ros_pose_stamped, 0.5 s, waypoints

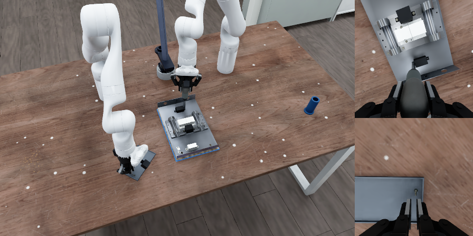R 536 -320 47, 1 0 -100, 69 -72 0, 8. L 285 4 168, 0 -1 -100, -34 -94 1, 34. Camera 1131 -337 1096, -58 21 -78, 32 95 1
right_pose: {position: {x: 0.5356, y: -0.3197, z: 0.0475}, orientation: {x: -0.928, y: -0.371, z: -0.004, w: 0.001}}
right_gripper: {position: 0.0080}
left_pose: {position: {x: 0.2850, y: 0.0043, z: 0.1684}, orientation: {x: 0.985, y: -0.175, z: 0.003, w: 0.005}}
left_gripper: {position: 0.0342}

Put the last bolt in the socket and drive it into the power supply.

right_pose: {position: {x: 0.5369, y: -0.3191, z: 0.0477}, orientation: {x: -0.898, y: -0.439, z: -0.002, w: -0.002}}
right_gripper: {position: 0.0190}
left_pose: {position: {x: 0.2847, y: 0.0046, z: 0.1821}, orientation: {x: 0.985, y: -0.170, z: 0.003, w: 0.004}}
left_gripper: {position: 0.0002}
